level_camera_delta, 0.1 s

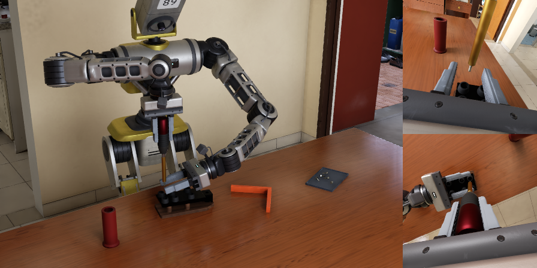R -113 656 1549, 0 100 0, -95 0 -32, 32. L -108 817 1553, -92 25 -30, -31 0 95, 44. Base. Camera 916, 0 39 92, 100 0 0

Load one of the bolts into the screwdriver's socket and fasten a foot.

R502518499500500500490 L499514500506500483500 B500500500
